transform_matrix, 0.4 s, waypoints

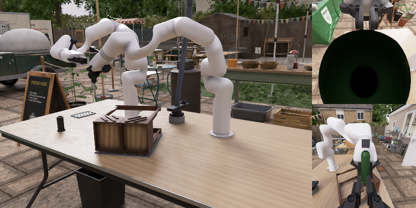R 469 -293 421, 8 98 -15, 100 -8 0, 11. L 482 -190 359, -7 -76 -64, -100 9 0, 29. Camera 1466 958 544, -77 -59 -23, -60 80 -3
right matrix: 0.013 0.997 0.082 0.469 0.153 -0.083 0.985 -0.293 0.988 0.000 -0.153 0.421; gripper: 0.011
left matrix: -0.054 -0.996 -0.067 0.482 -0.641 0.086 -0.763 -0.190 0.766 0.002 -0.643 0.359; gripper: 0.029

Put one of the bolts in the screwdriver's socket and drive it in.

right matrix: 0.046 0.996 0.076 0.413 0.469 -0.088 0.879 -0.390 0.882 -0.004 -0.471 0.317
left matrix: -0.054 -0.996 -0.067 0.482 -0.640 0.086 -0.763 -0.190 0.766 0.002 -0.643 0.360; gripper: 0.000
